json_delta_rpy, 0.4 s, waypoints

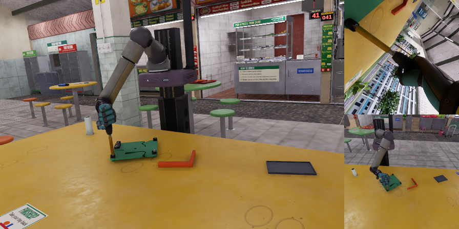R 696 38 180, 100 2 -9, -3 100 -4, 0, tips 35 64 102, 20 39 66, 5 39 66, -9 35 61, -23 35 56. Base. Camera 1481 742 421, -88 -42 -22, -41 91 -8

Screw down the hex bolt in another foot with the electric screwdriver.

{"arm": {"position": {"x": -0.2, "y": -2.5, "z": -5.9}, "rotation": {"roll": -0.4, "pitch": -0.1, "yaw": 0.1}, "thumb": {"thumb_x": -0.8, "thumb_y": 0.1, "thumb_z": -0.1}, "index": {"index_x": 0.7, "index_y": 6.3, "index_z": -7.5}, "middle": {"middle_x": -0.5, "middle_y": 6.9, "middle_z": -7.2}, "ring": {"ring_x": -1.1, "ring_y": 8.6, "ring_z": -8.3}, "little": {"little_x": 0.7, "little_y": 6.8, "little_z": -4.2}}, "base": {"forward": -0.1, "left": 0.0, "turn_left": 0.0}}
